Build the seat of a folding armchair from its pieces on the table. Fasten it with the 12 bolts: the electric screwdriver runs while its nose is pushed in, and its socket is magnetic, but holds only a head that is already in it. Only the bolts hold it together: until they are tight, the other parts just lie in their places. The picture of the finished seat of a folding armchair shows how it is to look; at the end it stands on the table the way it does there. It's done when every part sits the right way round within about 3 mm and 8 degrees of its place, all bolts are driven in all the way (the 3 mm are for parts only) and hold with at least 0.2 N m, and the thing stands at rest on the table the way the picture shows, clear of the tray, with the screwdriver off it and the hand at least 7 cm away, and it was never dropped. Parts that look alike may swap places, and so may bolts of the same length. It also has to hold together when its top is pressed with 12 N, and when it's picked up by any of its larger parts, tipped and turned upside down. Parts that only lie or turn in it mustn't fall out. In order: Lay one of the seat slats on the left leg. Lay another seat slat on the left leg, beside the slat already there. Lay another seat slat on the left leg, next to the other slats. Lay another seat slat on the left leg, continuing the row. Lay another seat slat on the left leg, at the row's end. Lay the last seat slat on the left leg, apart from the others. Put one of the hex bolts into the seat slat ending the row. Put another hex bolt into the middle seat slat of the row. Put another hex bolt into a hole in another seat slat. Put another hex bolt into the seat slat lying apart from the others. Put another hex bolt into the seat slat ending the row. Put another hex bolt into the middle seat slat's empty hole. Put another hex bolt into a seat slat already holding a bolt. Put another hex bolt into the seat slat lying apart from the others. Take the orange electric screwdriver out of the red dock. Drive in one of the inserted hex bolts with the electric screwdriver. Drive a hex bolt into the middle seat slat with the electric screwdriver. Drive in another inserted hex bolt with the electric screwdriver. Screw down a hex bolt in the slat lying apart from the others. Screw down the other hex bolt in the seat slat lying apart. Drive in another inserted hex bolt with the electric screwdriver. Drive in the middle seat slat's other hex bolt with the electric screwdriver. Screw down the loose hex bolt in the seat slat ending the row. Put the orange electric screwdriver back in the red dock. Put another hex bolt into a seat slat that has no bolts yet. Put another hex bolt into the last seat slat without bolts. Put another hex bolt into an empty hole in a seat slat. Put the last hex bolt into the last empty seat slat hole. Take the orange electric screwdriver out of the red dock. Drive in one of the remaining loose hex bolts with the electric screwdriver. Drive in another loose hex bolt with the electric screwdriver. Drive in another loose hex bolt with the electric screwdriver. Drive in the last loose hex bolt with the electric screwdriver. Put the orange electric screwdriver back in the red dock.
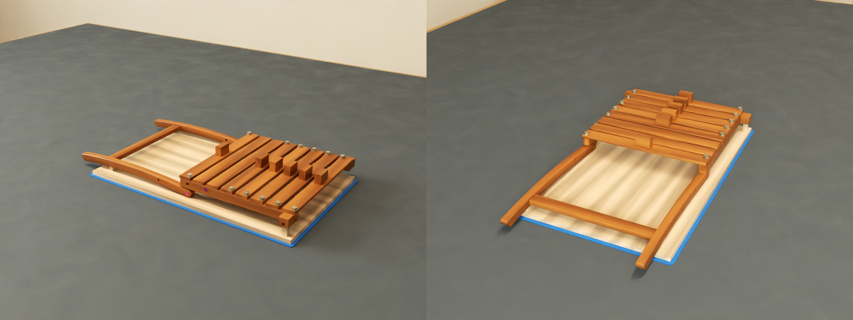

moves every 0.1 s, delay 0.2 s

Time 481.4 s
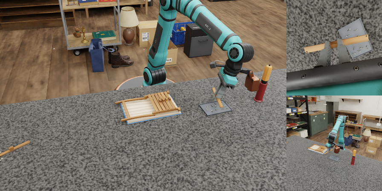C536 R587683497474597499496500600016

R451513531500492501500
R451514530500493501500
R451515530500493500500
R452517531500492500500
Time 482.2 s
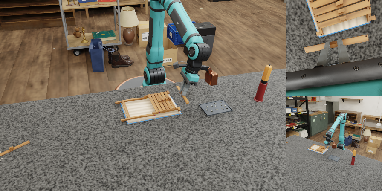C536 R550696520475597494475500597016

R494516504
hold
R500499501
hold
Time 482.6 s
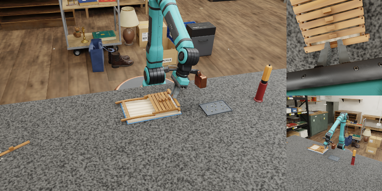C536 R544704524474596493473500596016

hold
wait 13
R500501501
R500503501499500499500
R501504501
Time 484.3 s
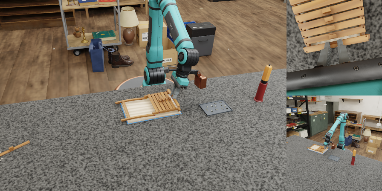C536 R544704524474596493473500596016

R501503501
R501503501
R500502501
R500502501
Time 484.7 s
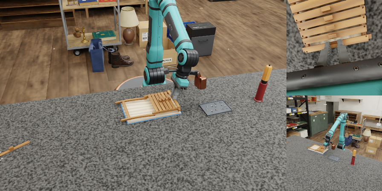C536 R544705524475596492473501596016

hold
hold
R499499501500500500515
R499499501500500500510
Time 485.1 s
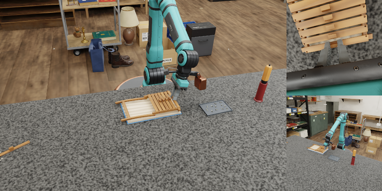C536 R545706524475596492473501596016

hold
hold
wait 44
R498490500500502500500
R494478498500504500500
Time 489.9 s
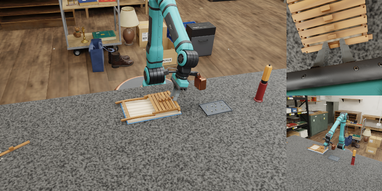C536 R544706524475596492473501596026

R480475493500513500500
R463482486500524500504
R450492481500533500500
R446497479500535500497
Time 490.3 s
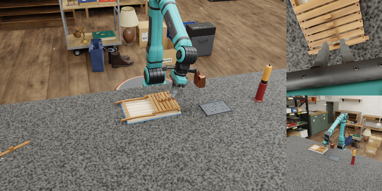C536 R538699521474597496488501599031

R446498480500536500500
R446498480500536500500
R446497479500536501500
R446498477500535501500
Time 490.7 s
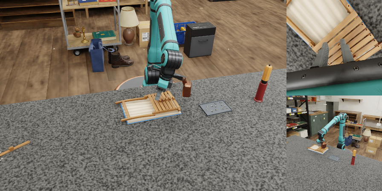C536 R518698514476597508534500594028

R446499477500535501500
R446499478500535500500
R447500479500535500500
R448500479500535501500
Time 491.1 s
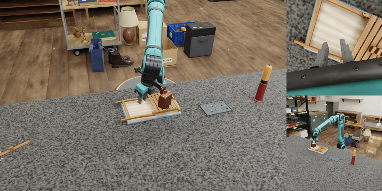C536 R497698505483597519572500569028

R449501478500535501500
R449502478500535501504
R448502478500535500500
R448500477500535500500
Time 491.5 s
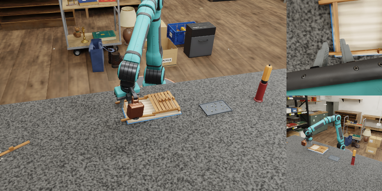C536 R480699498491597524594500535029

R448500477500535500497
R448501478500535501500
R448501479500535501500
R449500479500535500500
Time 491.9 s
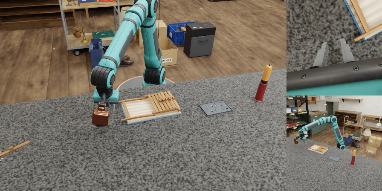C536 R458700488505597526599500483029

R449499477499535500500
R448500475499535500500
R448499474500535500504
R447499473500535500500
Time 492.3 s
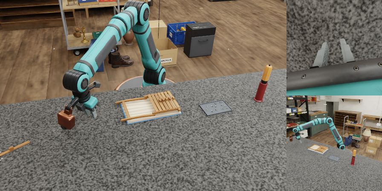C536 R438700479515597520580500440029

R447498474500535500500
R448498475499535500500
R448498477499534500500
R448497477500535500500
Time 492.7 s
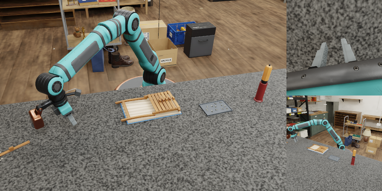C536 R418700469523597511545500410033

R448498476500535500503
R448500475500535500500
R447500475499535500496
R448500475499535500500
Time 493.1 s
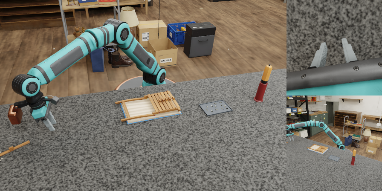C536 R398700460526597500500500400036

R447499476499535500500
R447500475500535500500
R447501475500535500500
R447503475499535500500
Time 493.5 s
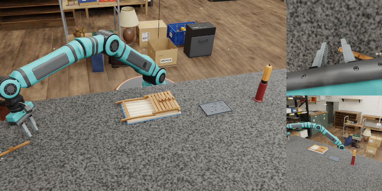C536 R378700450523597488455500411031

R457508480499528500500
R470515487499519500500
R485514493500509500500
R495507498
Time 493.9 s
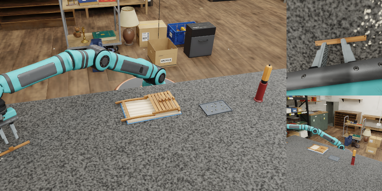C536 R361704442517597481425500433031

hold
hold
hold
hold
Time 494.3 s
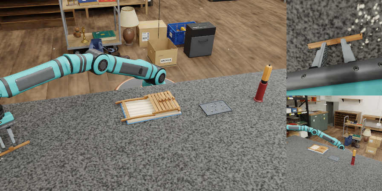C536 R360706441516597480424500435031

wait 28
R500499501
R502505502499501500500
R503511502
R503513502
R502513501500501500500
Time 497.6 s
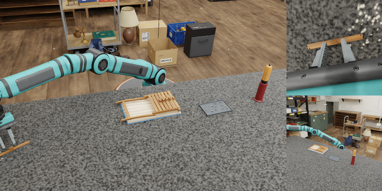C536 R360708441516597480423500436031

R501509501
R501504502
hold
R500499502
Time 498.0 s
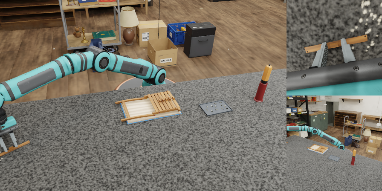C536 R361713441516597480423500437031

hold
R500499501500500501468
hold
R501498501
hold
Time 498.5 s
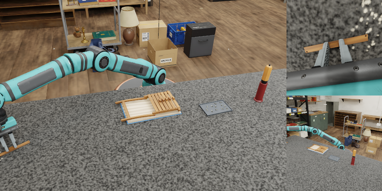C536 R360713441515597480423499437017

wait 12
R502489503
R506476504500499500500
R519470510500496500500
R537476518500492500500
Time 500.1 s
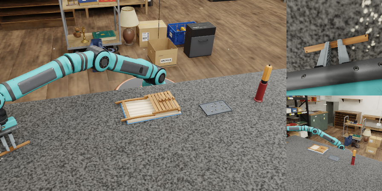C536 R361712442515597480423499437016

R550485525500489500500
R556491529500488500500
R557495529500488500500
R557497528500488500500
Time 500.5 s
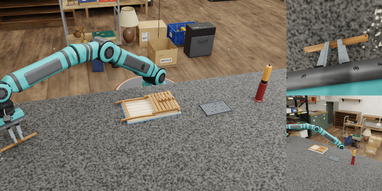C536 R375704448518597481430499429016

R557496529501488500500
R557495530501487500500
R557494530501487500500
R556493530500488500500
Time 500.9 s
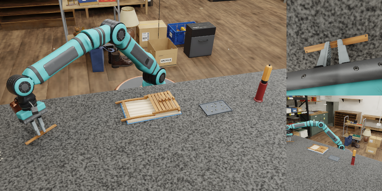C536 R396703458520597484442499419016

R556494529500488500500
R556495530500488500500
R556496530500487500500
R556497530501487500500
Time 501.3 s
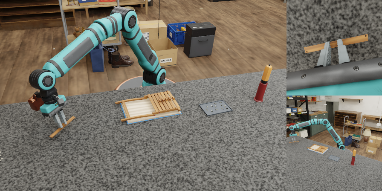C536 R417702469522597488456499410016

R556497530501488500500
R556498530500488500500
R556498530500488499500
R556497529500487499500
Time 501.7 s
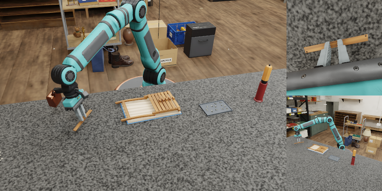C536 R439701480524597492471499404016

R556496528500488500500
R556494529500488500500
R556493529500488500500
R556493528500487499500
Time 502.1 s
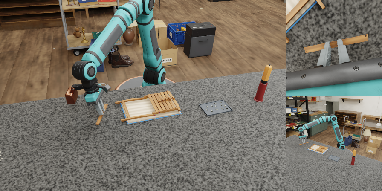C536 R457701489525597495485499401016

R556494527501487499500
R556495528501488500500
R555496528500488500500
R556497529500488500500
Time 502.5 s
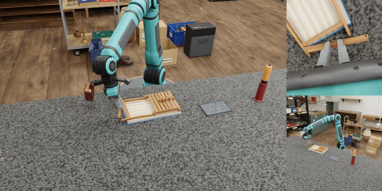C536 R479699499525597500501499400016

R555498529500488499500
R555498528500488499500
R545505522500490499500
R531515514500493500500
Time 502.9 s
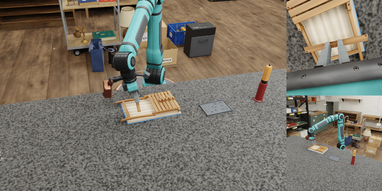C536 R500698509524597504517500401016

R516518507
hold
hold
hold
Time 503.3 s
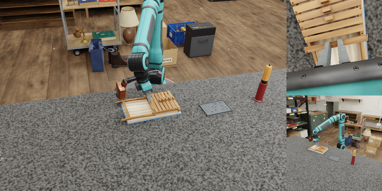C536 R513703515524597507527500404016

hold
hold
R500499501
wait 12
R500501501
R499503500
R499505500
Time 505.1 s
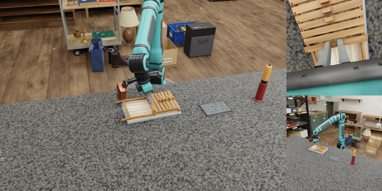C536 R513703515524597506527500404016

R500504501
R501503502
R501502501
R500501501
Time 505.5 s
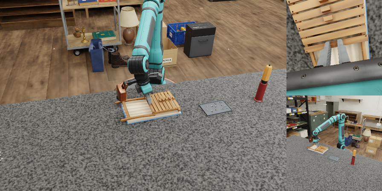C536 R513706515524597506527500404016

hold
hold
R500499501500500500515
R501499501500500499510
